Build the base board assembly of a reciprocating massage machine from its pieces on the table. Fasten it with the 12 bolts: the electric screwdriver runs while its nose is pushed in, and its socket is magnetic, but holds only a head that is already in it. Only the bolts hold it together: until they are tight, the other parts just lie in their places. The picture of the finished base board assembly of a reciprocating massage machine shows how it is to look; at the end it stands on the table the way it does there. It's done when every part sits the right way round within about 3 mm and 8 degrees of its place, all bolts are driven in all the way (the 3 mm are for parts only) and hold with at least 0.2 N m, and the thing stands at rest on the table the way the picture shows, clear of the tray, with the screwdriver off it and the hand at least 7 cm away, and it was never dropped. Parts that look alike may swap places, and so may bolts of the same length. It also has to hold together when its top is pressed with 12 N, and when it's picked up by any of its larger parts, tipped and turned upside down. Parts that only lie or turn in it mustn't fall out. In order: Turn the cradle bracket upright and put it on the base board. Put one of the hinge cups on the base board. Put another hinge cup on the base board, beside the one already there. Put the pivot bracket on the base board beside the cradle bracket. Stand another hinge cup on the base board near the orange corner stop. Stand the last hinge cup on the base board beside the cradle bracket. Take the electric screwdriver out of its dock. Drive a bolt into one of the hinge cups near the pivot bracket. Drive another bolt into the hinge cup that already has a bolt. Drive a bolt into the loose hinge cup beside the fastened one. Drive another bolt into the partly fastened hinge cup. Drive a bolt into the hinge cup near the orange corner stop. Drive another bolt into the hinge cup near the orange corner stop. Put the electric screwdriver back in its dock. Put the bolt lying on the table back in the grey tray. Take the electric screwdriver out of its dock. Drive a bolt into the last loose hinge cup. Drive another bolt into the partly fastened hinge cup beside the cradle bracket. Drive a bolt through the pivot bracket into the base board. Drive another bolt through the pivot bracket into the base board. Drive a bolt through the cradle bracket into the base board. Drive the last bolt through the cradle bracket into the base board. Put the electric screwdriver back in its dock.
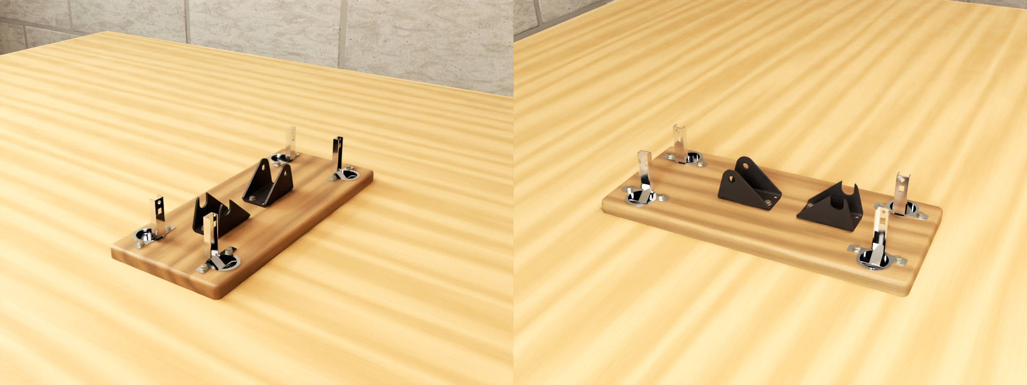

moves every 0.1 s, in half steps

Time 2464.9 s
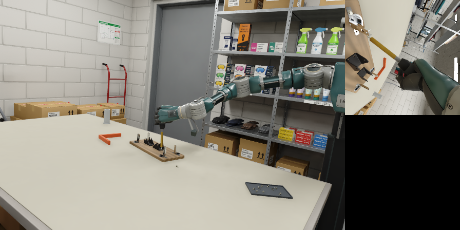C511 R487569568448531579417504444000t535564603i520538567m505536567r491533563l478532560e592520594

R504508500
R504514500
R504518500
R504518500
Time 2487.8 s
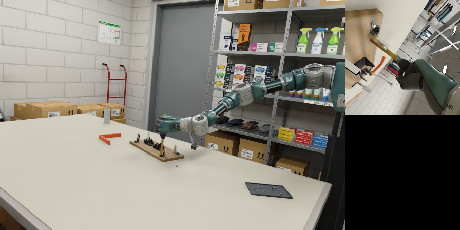C511 R489574561447508584417511446000t535564603i520538567m505536567r491533562l478532559e592529582

hold
Rm501508493r499511491
hold
hold
Rm500508493
hold
Rr498511492
hold
hold
Rm499508493
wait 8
Rm500508493
Rr499510491
hold
hold
hold
hold
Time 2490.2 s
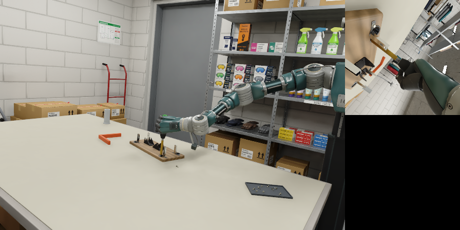C511 R489574561447508584417511446000t535564603i520538567m505536567r491533562l478532559e592529582

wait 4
Rr500511492
hold
hold
Rl500510489
Rm500508494
hold
hold
Rr499510491
Ri500509490
Rr498510491
hold
hold
Ri501509489m500508493
hold
hold
hold
R504502500
R507498501499500503500
R509496505496500506500l499510488
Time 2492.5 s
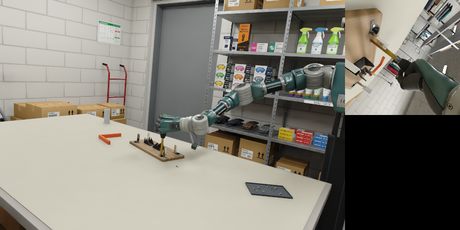C511 R490574561447509584417510446000t535564603i520538567m505537567r490533563l478532560e592529583

R517498510491500515500
R528500514486500523500
R536504517484500529500e505502522
R538506519483500531500r500511492
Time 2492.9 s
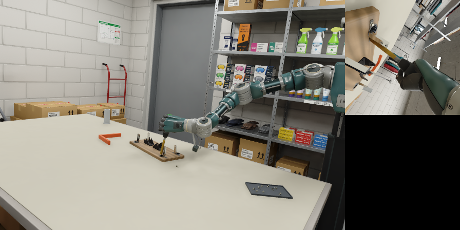C511 R494574564445509583416493445000t535564603i520538567m506537567r490533563l478532560e593528588

R536506519482500529500
R533504516483500527500
R524490511489500520500
R514470507494498511500
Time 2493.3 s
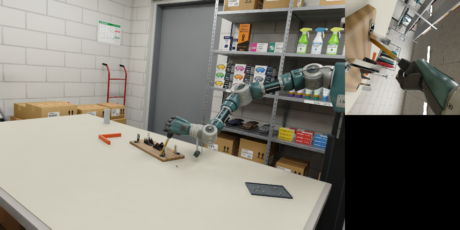C511 R500575567443507582420472447000t535564603i520538567m506537567r491533563l478532560e594529592

R506452504499496503500
R501442502502494499500r498510491
R505442491504490500500
R516450482506484499500
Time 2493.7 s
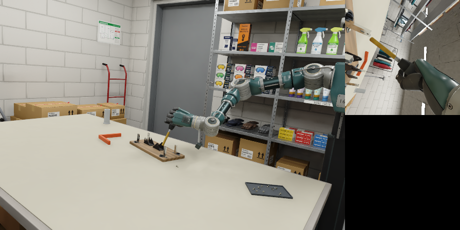C511 R500564567438505579424471442000t535564603i520538567m506537567r491533563l478532560e594523598

R538464467510480498500
R558478453513476499500l500510487
R569490442513474499500
R573496441513472499500
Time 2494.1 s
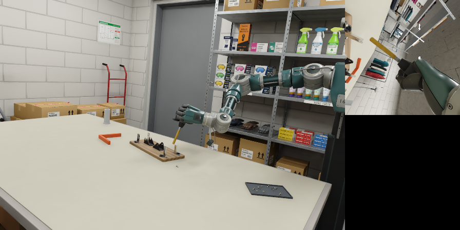C511 R509559558427500569433477429000t535564603i520538567m506537567r491533563l478532559e595517604

R571498442511474500500l500510488
R567498443510474498500
R567498443510474498500l500509488
R567496443510474498500
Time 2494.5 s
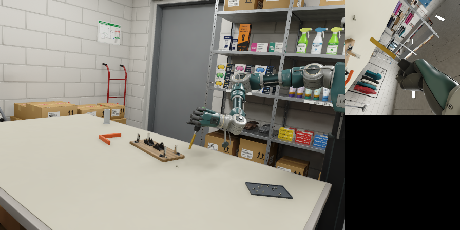C511 R525558543414496550451485414000t535564603i520538567m506536567r491533562l478532559e596516607

R567498443510476498500e497494499
R567500443510476498500
R567498443509474496500
R569500442509474496500
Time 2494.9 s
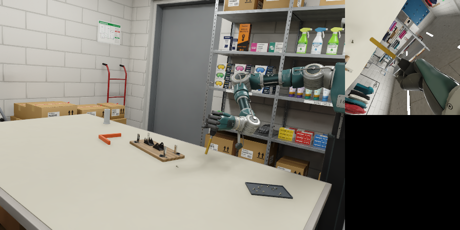C511 R539558530406494532468493405000t535564603i520538567m506537567r491533562l478532559e596516606

R570500444507474497500i501508489l500508489
R569500442507472497500r499511492
R569500442507472497500
R570500440507474495500
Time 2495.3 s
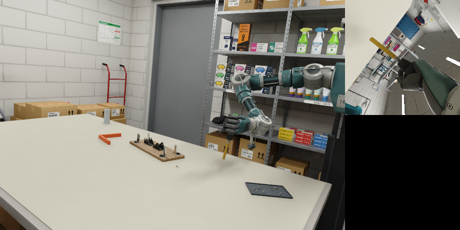C511 R554559516401495512488500401000t535564603i520538567m506537567r491533563l478531559e596518605

R572500439507474495500
R573500441507474495500l501508489
R575504442507472495500
R575504442507472495500e495512478
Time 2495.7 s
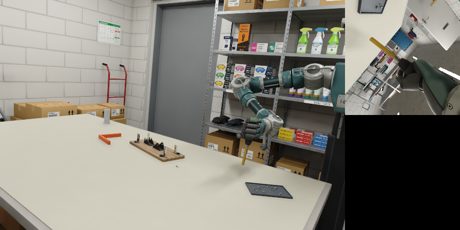C511 R567559504400497495505504400000t535564603i520538567m506537567r491533563l478532559e595522602

R575504440507474495500
R572502439506474493500
R573506441506472493500l500508489
R572504444504472494500
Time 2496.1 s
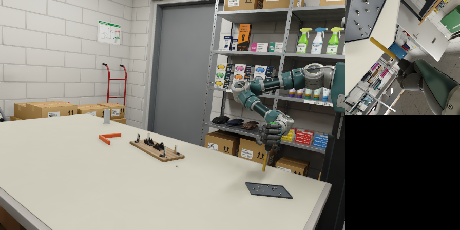C511 R585561488404502472528509404000t535564603i520538567m506537567r491533563l478532559e594527595

R561512455504476494500
R544522466504480494500
R524534479503484497500r499510491
R509540490503488497500e499500498
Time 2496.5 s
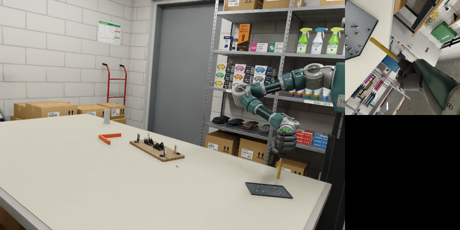C511 R595566480409506458542510410000t535564603i520538567m506537567r491533563l478532559e594531591

R503534497501490497500
R501522497501494497500
R502512499m499508492
R502502499
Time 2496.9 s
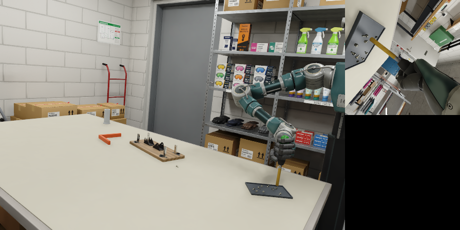C511 R595572479411508454546511412000t535564603i520538567m505536567r491533562l478531559e594531591

hold
R503498501l501508490
Rm500508493
R503498501502498499500
Rl500508490
hold
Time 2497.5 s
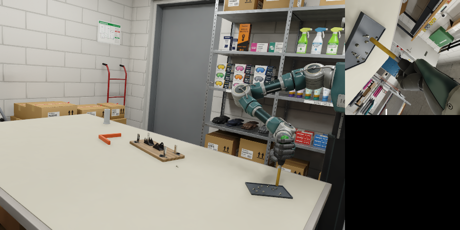C511 R595572479412508453547511413000t535564603i520538567m505536567r491533562l478532560e594531591

hold
hold
hold
hold
hold
hold
Rr499511492
hold
hold
hold
hold
hold
Rm500508494
hold
hold
hold
Rm500508493r498510491
hold
hold
hold
hold
hold
hold
hold
hold
Rr499511492
hold
hold
hold
hold
Rr499510491
hold
hold
Rm499508493
hold
hold
hold
hold
hold
Rm500508493
hold
hold
hold
hold
hold
hold
hold
hold
hold
Ri500509488
hold
hold
hold
Rm500508493
hold
hold
hold
hold
hold
hold
hold
Ri501509489
hold
Rl501508489
hold
Rl500508489
hold
hold
hold
Rl501508489
hold
hold
hold
hold
hold
hold
Rl500508490
Rr499511492
hold
hold
hold
hold
Ri501508489
hold
hold
hold
hold
hold
hold
Rr499510491l500508489
hold
hold
hold
hold
hold
hold
hold
Ri501509489
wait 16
Rl501508489
hold
hold
hold
hold
Rr498511492
hold
hold
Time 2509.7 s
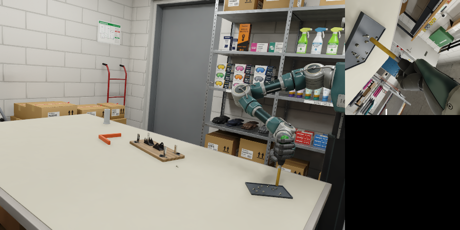C511 R595572479412508454547511413000t535564603i520538567m505537567r490533563l478532560e594531591

hold
hold
hold
Rl500508490
hold
hold
Rr499510491
hold
hold
hold
Ri500509489
hold
hold
hold
hold
Ri501509489
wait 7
Rl500508489
Rr500511492
hold
hold
hold
hold
hold
Rr498510491
hold
hold
R502500499
R502504499
R502508499
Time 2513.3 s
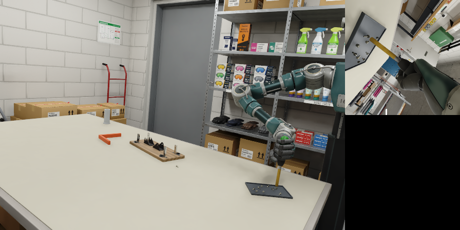C511 R595573479412508454547511413000t535564603i520538567m505537567r491533563l478532560e594531591

R503510501i501509489
R503508501
R504504498
R504502498
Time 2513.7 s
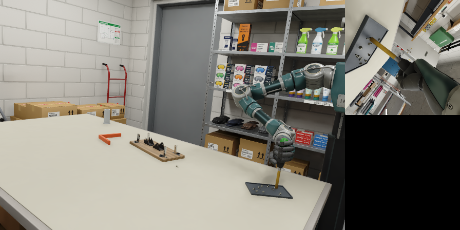C511 R595575479412508454547511413000t535564603i520538567m505536567r491533563l478532560e595532590

hold
Rl501508489
hold
hold
hold
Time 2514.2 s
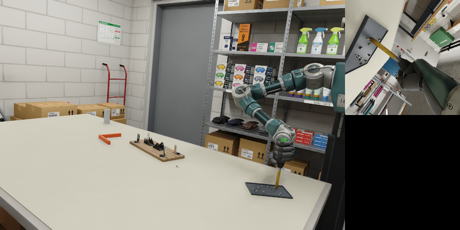C511 R595575479412509454547511413000t535564603i520538567m505536567r491533562l478532560e595532590

hold
Rl499510489
hold
hold
hold
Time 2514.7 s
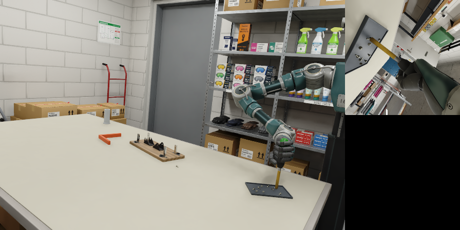C511 R595575479412509454547511413000t535564603i520538567m505536567r491533562l478532559e595532590

hold
hold
hold
hold
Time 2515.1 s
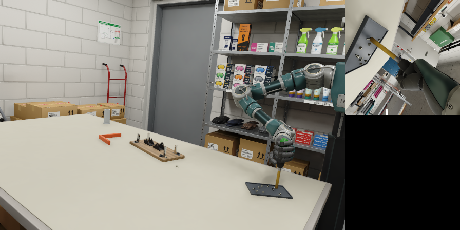C511 R595575479412509454547511413000t535564603i520538567m505536567r491533562l478532559e595532590

hold
hold
hold
hold
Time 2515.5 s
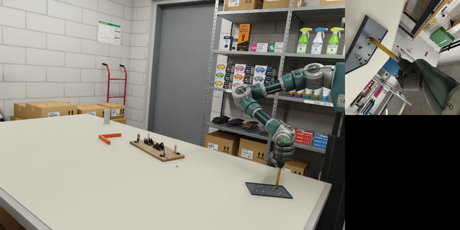C511 R595575479412509454547511413000t535564603i520538567m505536567r491533562l478532559e595532590

Rr500511492
hold
hold
Rl500510489
Rr499510491
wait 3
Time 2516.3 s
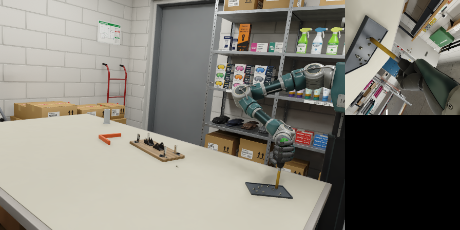C511 R595575479412509454547511413000t535564603i520538567m505537567r491533562l478532560e595532590

Rr498510491
hold
hold
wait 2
R503500503500504500500r499511492
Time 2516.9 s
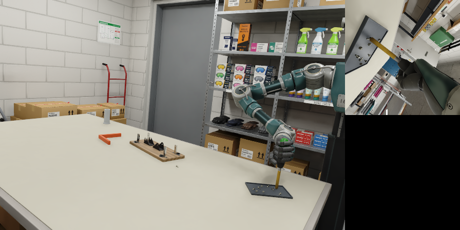C511 R595575479412509454547511413000t535564603i520538567m505536567r490533562l478532560e595532590

R504500505500510500500
R508500509500518500500l500509489
R511498515500528500500
R512498519501536502500
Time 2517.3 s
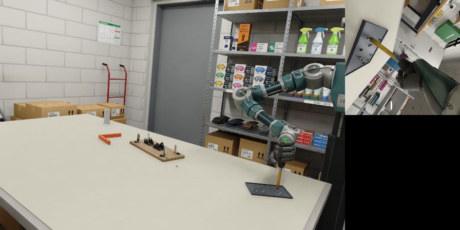C511 R596575481407509465535511407000t535564603i520538567m505537567r491533563l478532560e596536588

R513498521501538502500
R513500521500540500500
R515500520500540500500e520546455
R518500521501540502500
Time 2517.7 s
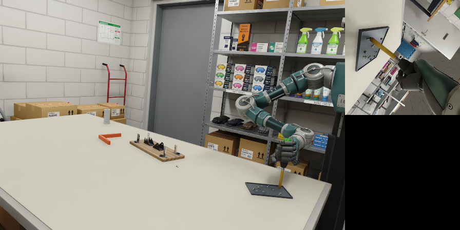C511 R598575487401510493508511401000t535564603i520538567m505537567r491533563l478532560e600546579

R518500521501540502500
R517500519501536502500
R516500517501530502500
R514500513501522502500r499510491
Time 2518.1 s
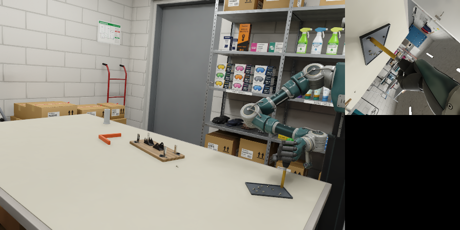C511 R601575492402509519482511402000t535564603i520538567m505537567r491533563l478532560e605554571

R513500510
R509500507500504500500e513512505
R509498505
R506498504e511512511
